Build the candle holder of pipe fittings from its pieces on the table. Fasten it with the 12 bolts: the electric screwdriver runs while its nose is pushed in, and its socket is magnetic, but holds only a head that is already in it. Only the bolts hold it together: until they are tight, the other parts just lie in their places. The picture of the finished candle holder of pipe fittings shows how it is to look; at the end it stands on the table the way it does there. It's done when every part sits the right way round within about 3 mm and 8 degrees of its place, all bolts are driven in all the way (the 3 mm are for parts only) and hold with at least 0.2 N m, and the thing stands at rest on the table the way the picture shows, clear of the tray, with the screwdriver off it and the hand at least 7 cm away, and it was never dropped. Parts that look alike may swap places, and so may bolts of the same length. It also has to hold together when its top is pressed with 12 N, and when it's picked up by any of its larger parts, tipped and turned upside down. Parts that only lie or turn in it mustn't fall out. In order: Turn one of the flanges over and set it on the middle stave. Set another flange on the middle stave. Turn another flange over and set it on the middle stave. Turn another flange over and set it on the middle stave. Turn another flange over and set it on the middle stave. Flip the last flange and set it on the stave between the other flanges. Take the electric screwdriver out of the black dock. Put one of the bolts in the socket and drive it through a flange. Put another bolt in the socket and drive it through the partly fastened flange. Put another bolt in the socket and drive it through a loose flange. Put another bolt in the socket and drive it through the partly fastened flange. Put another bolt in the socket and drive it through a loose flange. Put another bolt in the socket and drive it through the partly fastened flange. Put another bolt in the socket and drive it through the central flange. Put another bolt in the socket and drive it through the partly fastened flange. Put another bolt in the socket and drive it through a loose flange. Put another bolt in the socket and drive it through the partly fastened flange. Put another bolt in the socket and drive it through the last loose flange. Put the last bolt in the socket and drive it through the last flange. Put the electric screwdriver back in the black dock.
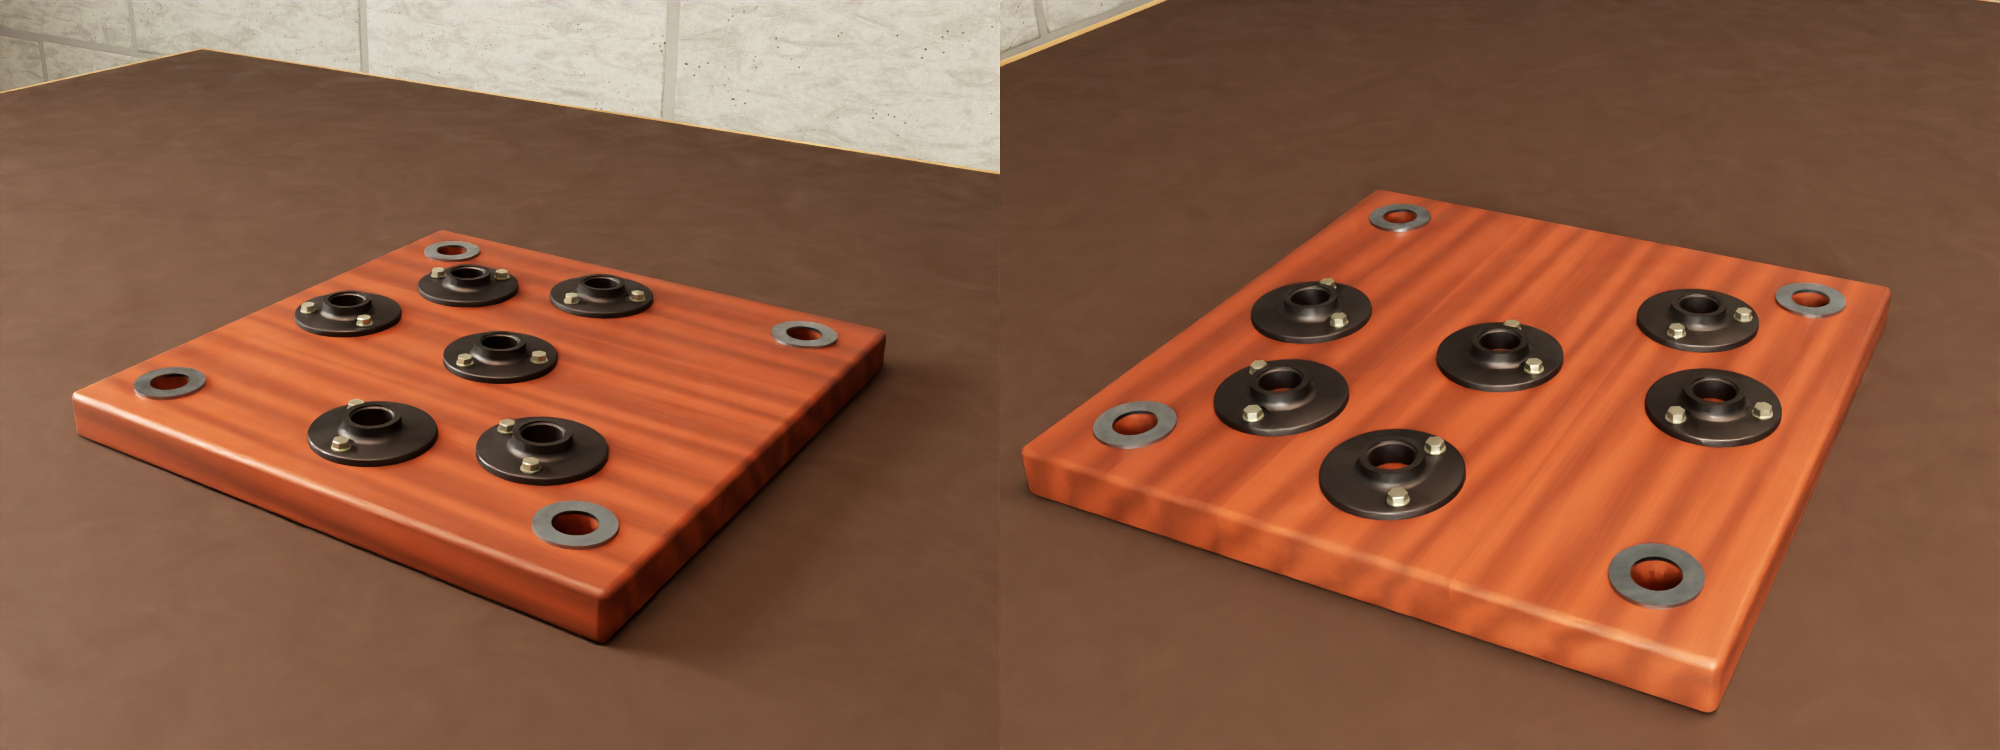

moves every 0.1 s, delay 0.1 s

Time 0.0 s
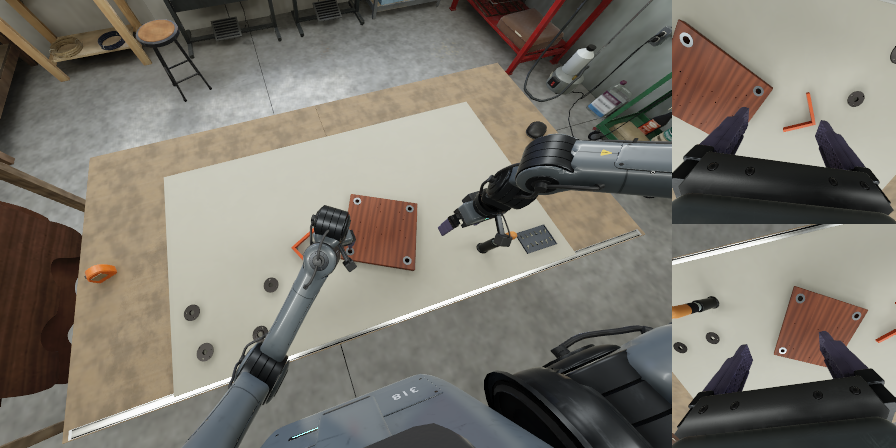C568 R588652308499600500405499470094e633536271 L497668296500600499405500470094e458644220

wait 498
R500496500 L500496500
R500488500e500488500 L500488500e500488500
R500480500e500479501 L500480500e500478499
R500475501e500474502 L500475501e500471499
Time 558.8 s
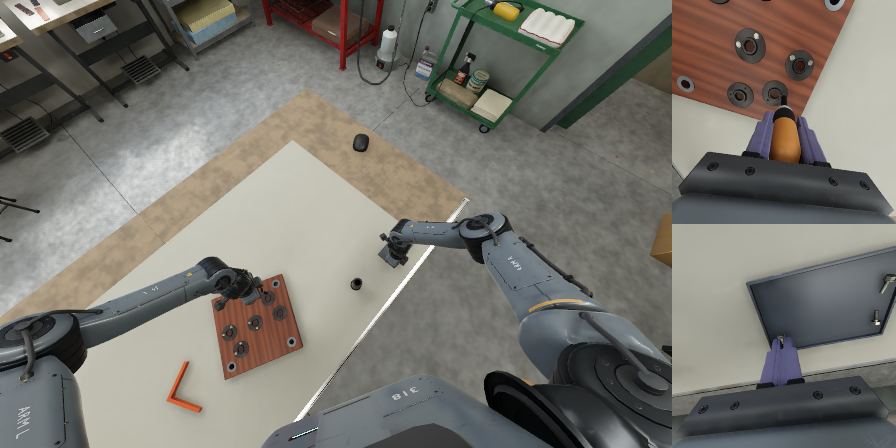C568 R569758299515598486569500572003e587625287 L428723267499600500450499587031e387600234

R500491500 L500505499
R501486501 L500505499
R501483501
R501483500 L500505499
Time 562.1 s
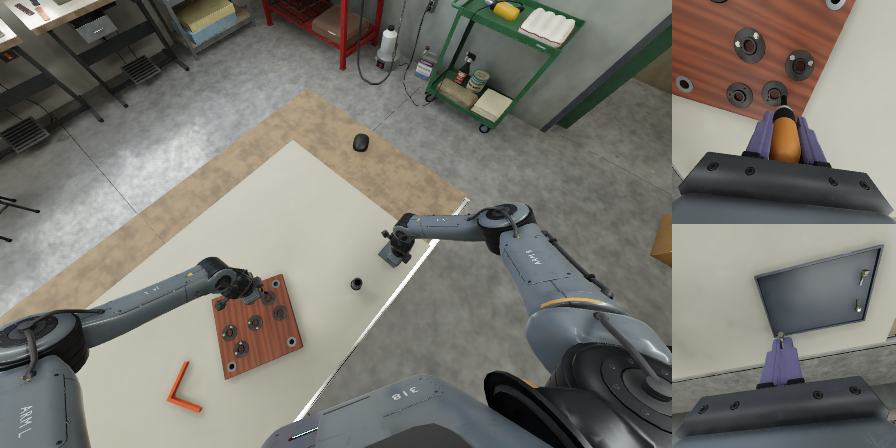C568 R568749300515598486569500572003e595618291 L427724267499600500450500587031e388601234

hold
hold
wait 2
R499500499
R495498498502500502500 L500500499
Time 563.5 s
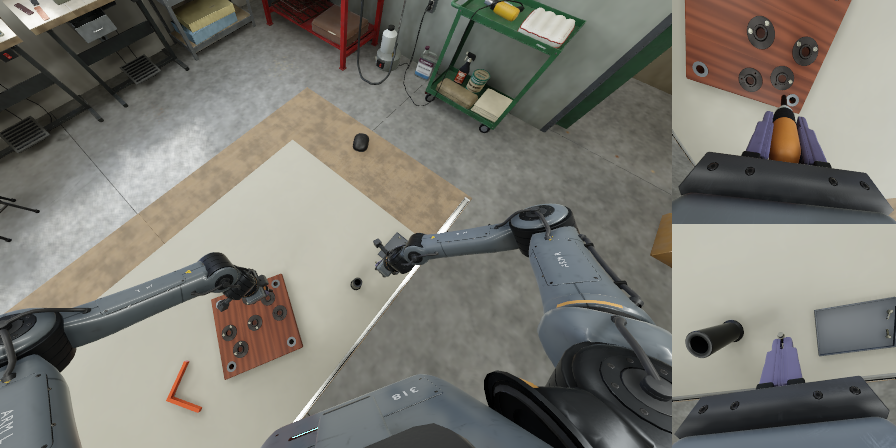C569 R544737293480597513566503575003e609613287 L437711268500600503450498587031e387596235

R453488485517498520500 L540472500503500499500e512494517
R452493485518499520500 L541473500503500498500
R450497484518499521500 L542474502503500498500
R450499483519498521500e467544477 L542479502503500498500e522499524
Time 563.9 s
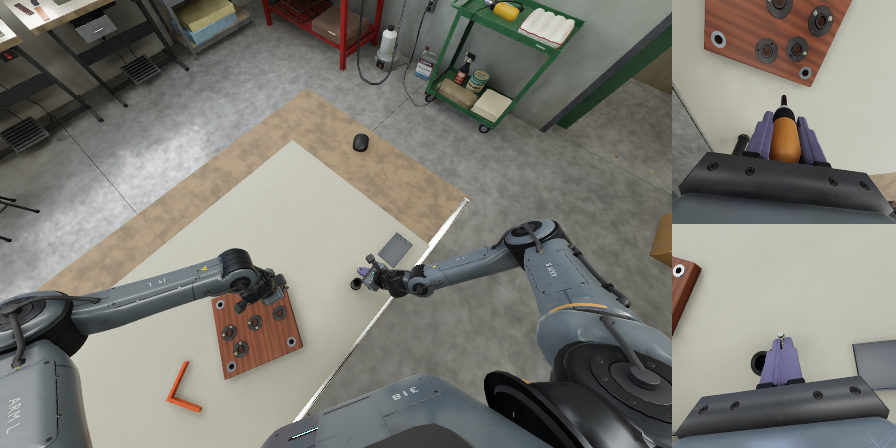C569 R517729289453582534563504577003e602618283 L450696270503600508450494586031e385591244

R452499483519498520500 L544484503504501498500
R458499484517499518500 L546490503504501498500
R466499486514499514500 L547495502504500498500
R476500491510500510500 L542498502503500498500
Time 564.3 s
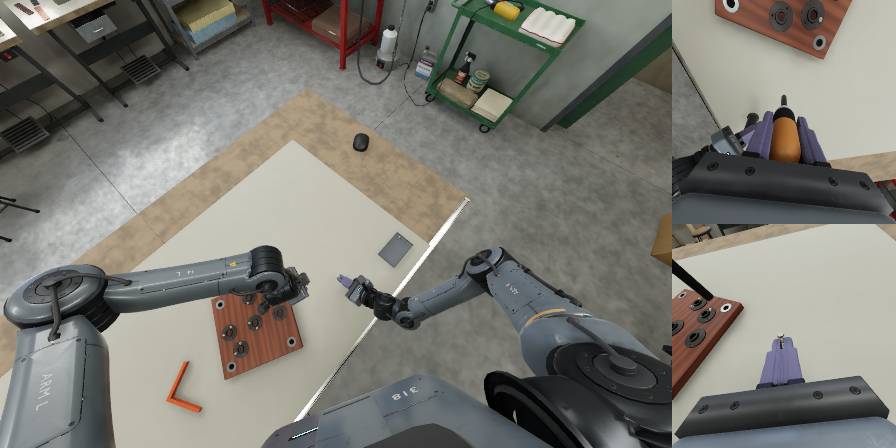C568 R503731279432553551561502579003e594639269 L475691269506599514450491586031e403595252

R485500495506500507500 L535498502503500498500e528505514
R493500497 L524498502
L515499500501500499500
L506499500
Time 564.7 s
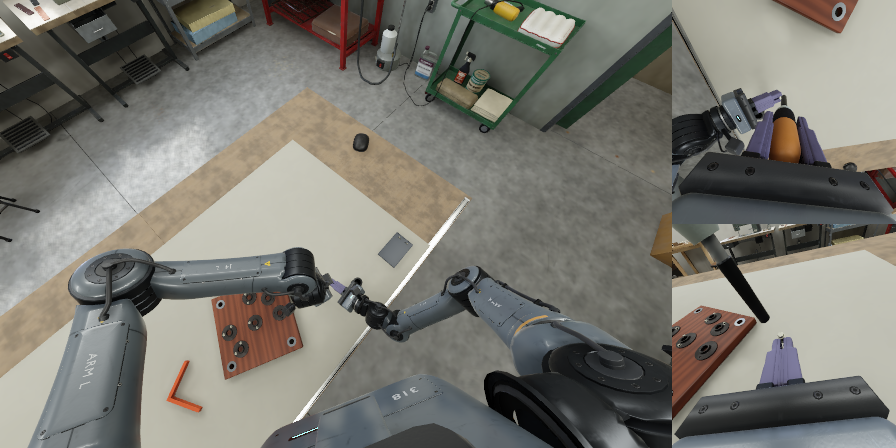C569 R496731276427540556561500579003e586645261 L490691270508598518450488586031e415598259

hold
R499500500501500500500
hold
hold
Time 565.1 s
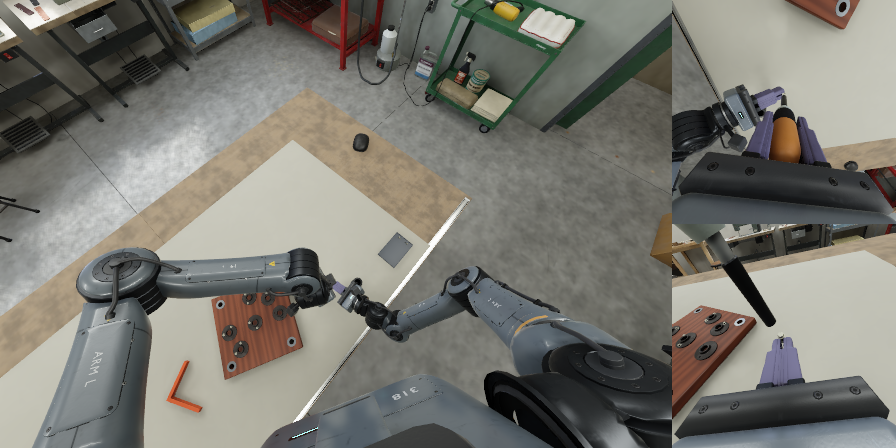C569 R496731276427540556561500579003e586646260 L492691270508598518450488586031e416599259

hold
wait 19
L500501500
L501505499
L501509499501500500500
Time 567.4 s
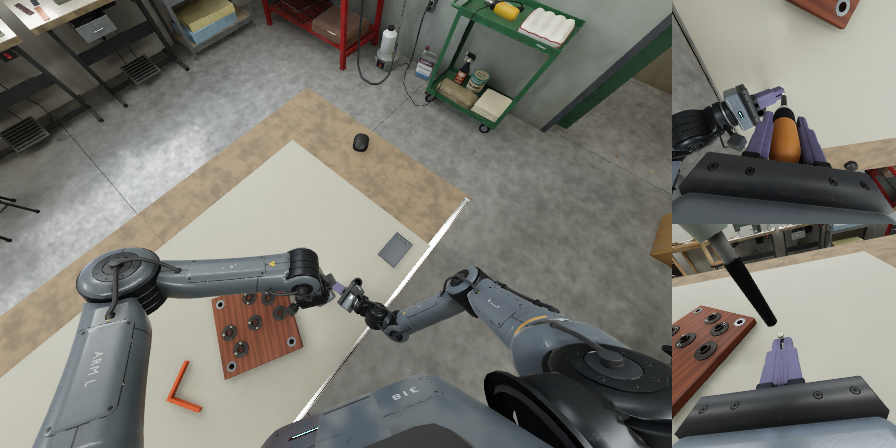C569 R496731276427540556561500579003e585646260 L492691270508598518450488586031e416599259

L500509501
L500507501
L500505502
L500504501
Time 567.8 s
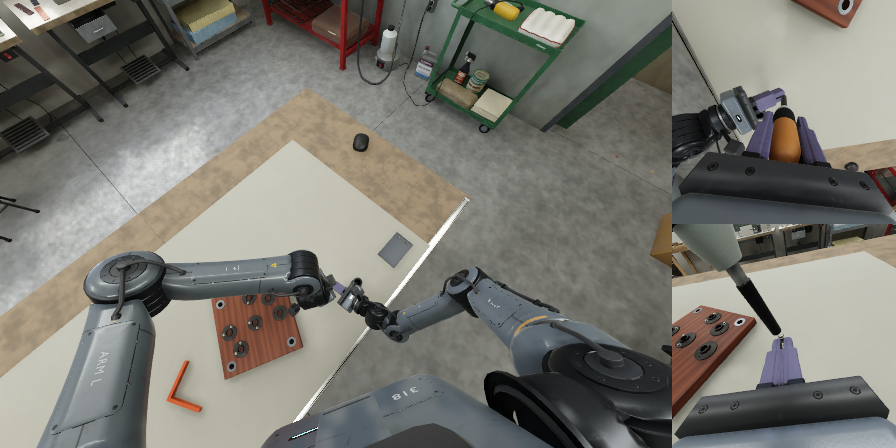C569 R496731276427540556561500579003e585646260 L492695270508598519450487585031e417601258

L500502501
L500501501500501500500
L501501501500504501500
L501500502500507501500
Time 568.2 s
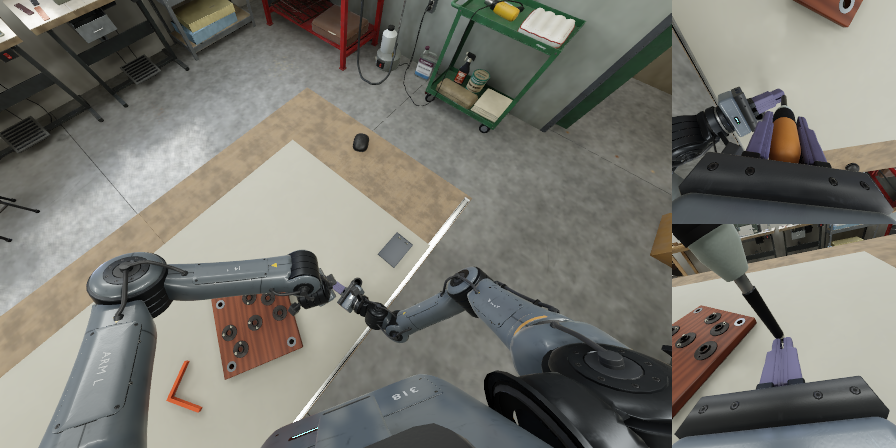C569 R496731276427540556561500579003e585646260 L492697270508598519450487586031e417602258

L501500503500509502500
L502500504498512503500
R500499500 L503499506497515505500
L504499507495518506500e517489512
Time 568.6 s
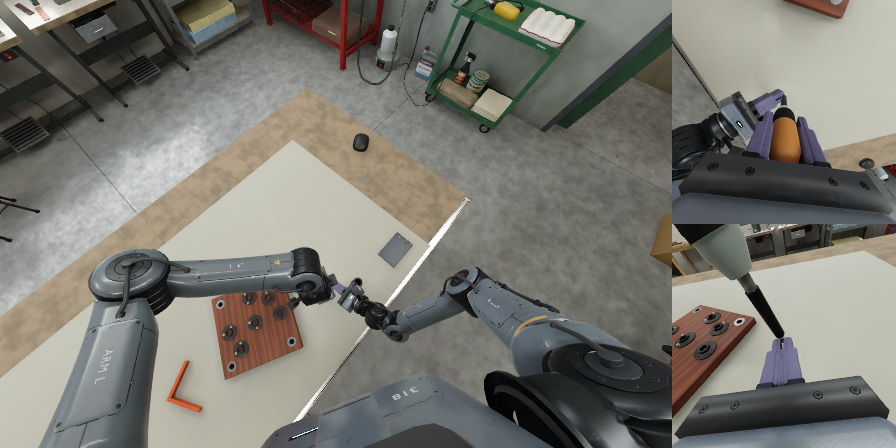C569 R496731276427540556561500579003e585646260 L493697271508598517461487591031e419600260

L504499508494521506500
L503499507494524505500
L503499507494526504500
L503500506495528504500
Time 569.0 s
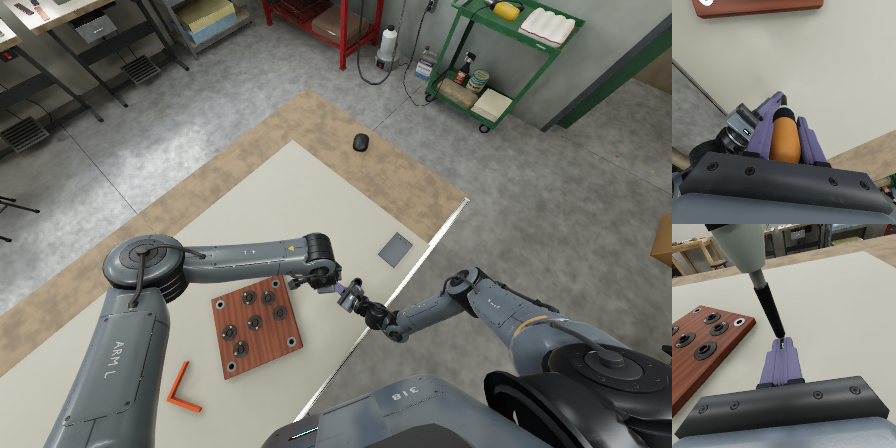C568 R496731276427540556561500579003e585646260 L494696275502600507490493599031e427595265

L502499503498529502500e513488507
L501499500500530500500
L499499500500531500500
L500499500500531500500
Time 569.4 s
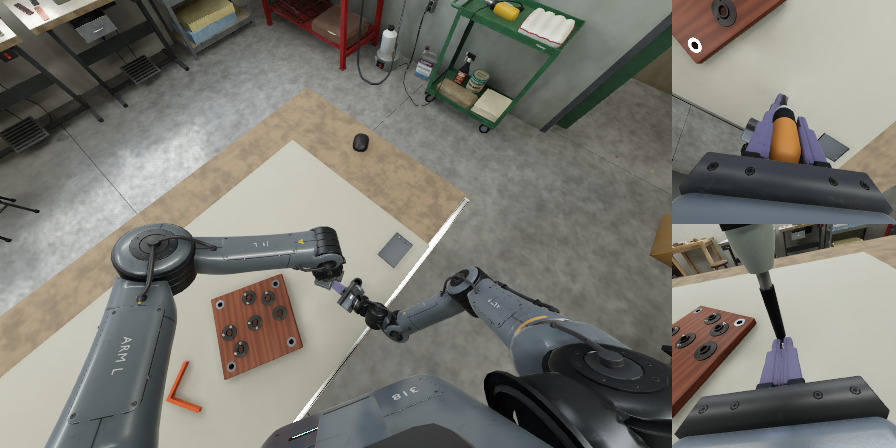C568 R496731276427540556561500579003e586646260 L495697276500600501539499592031e432591267

L500499500500530500500
L500499500500530500500e507488504
L500500500500531500500
L500500500500530500500
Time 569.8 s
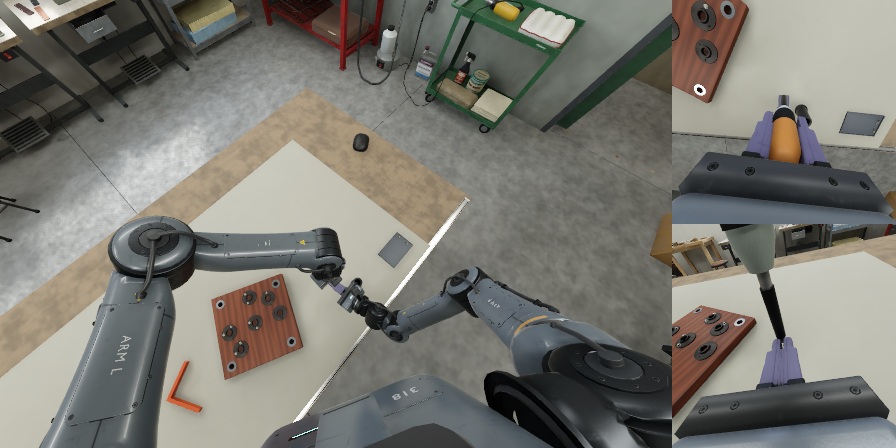C569 R496731276427540556561500579003e585646260 L495697276500600501572499569031e434587269

L499500500501526500500
L500500500500520500500
L500500501500510500500
L500500500500503500500
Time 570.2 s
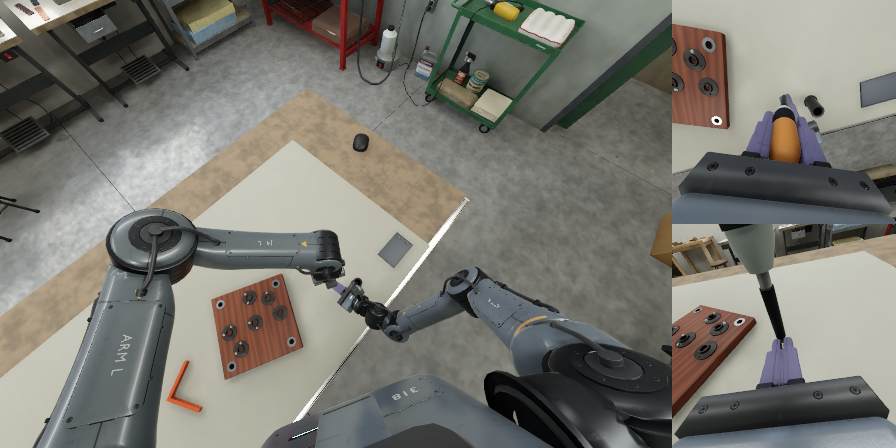C569 R496731276427540556561500579003e585646260 L495697276500600501595499530031e436583270

hold
hold
hold
hold
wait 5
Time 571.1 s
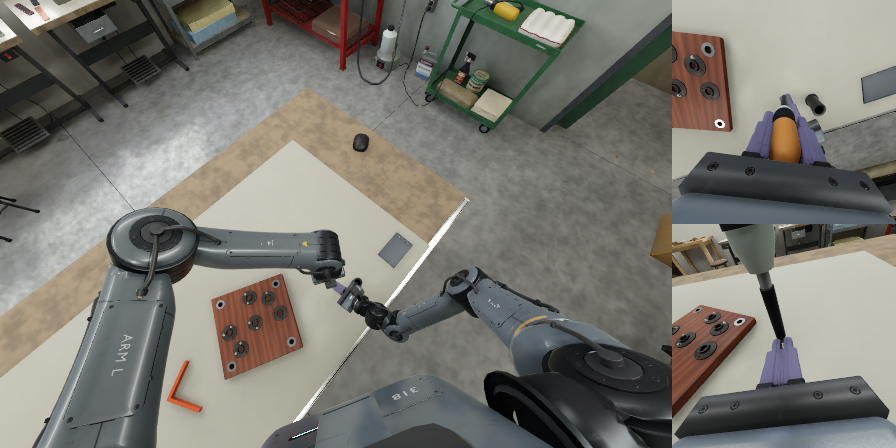C569 R496731276427540556561500579003e585646260 L495697276500600501596499527031e436583270

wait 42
R500500500500500500514
R500500500500500500507
hold
hold
hold
hold
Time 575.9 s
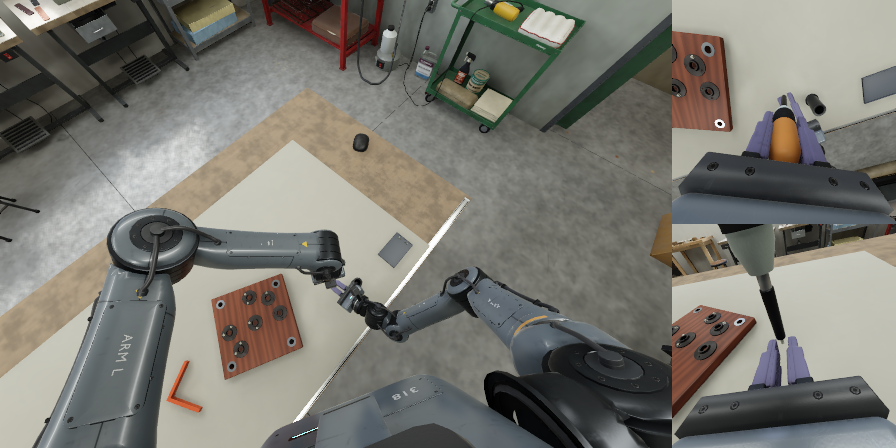C569 R496731276427540556561500579014e585646260 L495697276500600501596500527031e436583270

R501500500 L500498501
R503500499 L500496501
R506500497 L498495500
R511500497498500499500 L493496499499500500500
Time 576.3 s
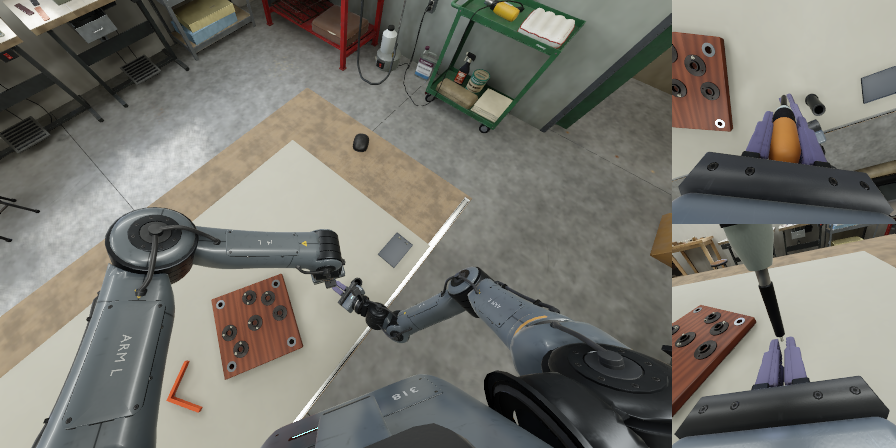C568 R497731276427540556561500579009e586646260 L495696276500600501596499527031e436583270

R517499500496500497500 L485498498498500500500
R525498508494500494500 L475501497497500499500e479495496
R531499515491501491500e533477522 L465506495496500499500
R536499522488501488500 L459509495496500499500e461508486
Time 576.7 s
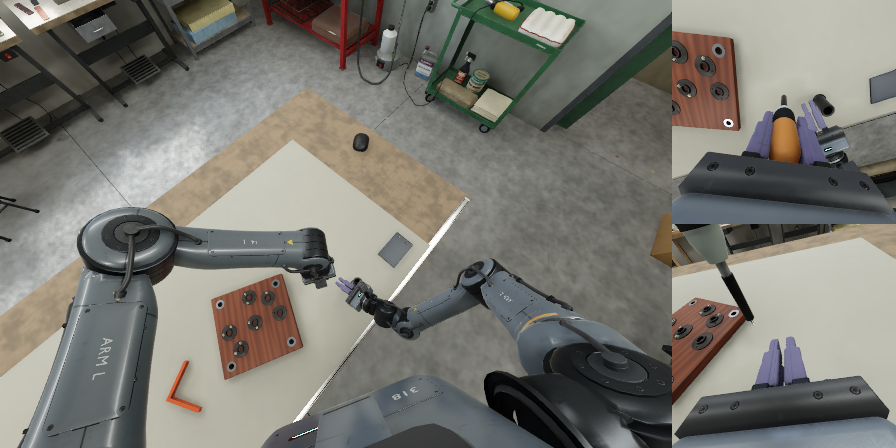C569 R506731277431549553561501579009e593641265 L486696275501600498596500527031e430581269

R538499526486501486500 L456511495495500499500
R540501529486501486500 L454513494495500499500e458515478
R540505529485501486500 L452512494495500499500
R540510528485502485500 L451513492495500499500e462513473
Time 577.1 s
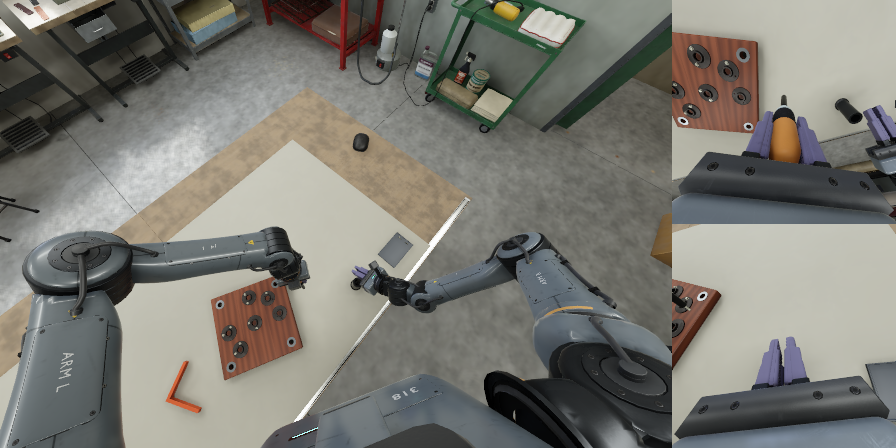C568 R521730287442569543563504578009e608626276 L469700273502600491596500527031e413585261

R540511528486502485500 L452512494495500499500
R541512529486502485500 L453513493495500499500
R543512529485502484500 L459514495496500499500e480510480
R542510528485503484500 L465515496496500499500
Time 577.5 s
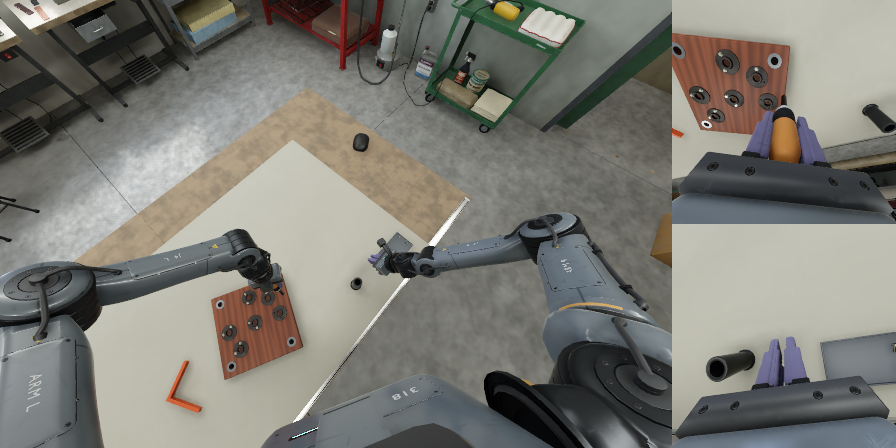C569 R541736301463589526567506574009e614614283 L446708269504598483596500527031e399589251

R542511527486503484500 L472516496497500500500
R542512528486502484500 L481515498498500500500
R541511529487502485500 L488513499
R539511529487503485500 L493509500
